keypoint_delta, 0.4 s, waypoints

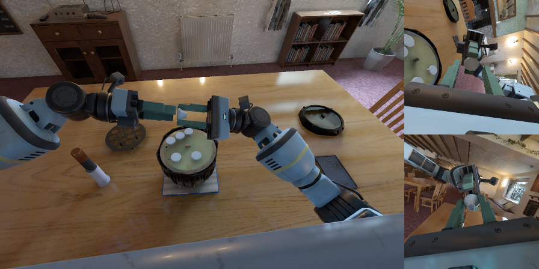R -50 298 326, -96 -25 -12, 2 -48 87, 31. L -81 289 321, 96 26 12, 28 -84 -47, 46. Base. Camera 629, 0 75 66, 100 0 0

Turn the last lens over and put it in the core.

R500500500500484527499514473 L515504502499499500499499500 B500500500
